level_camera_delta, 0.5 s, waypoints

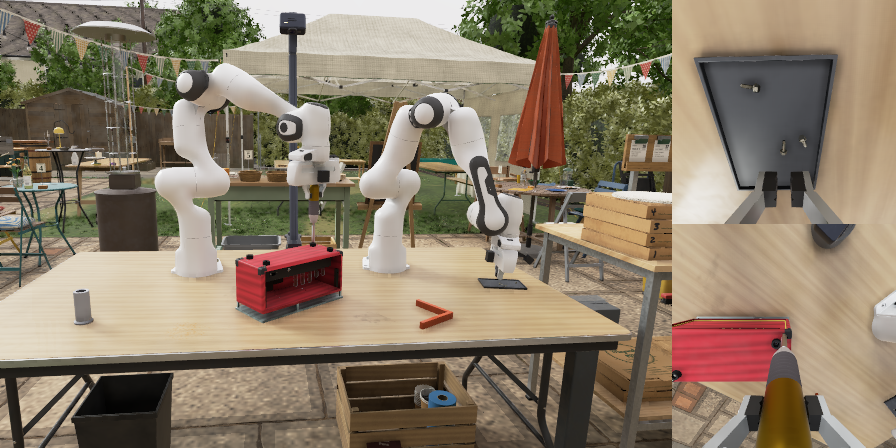R -66 198 1490, -2 100 3, 72 0 69, 34. L 585 481 1570, -7 100 0, -8 0 -100, 11. Camera 1281, 0 19 98, 100 -2 0

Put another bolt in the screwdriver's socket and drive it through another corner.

R500504500500501500490 L499500501499499501500
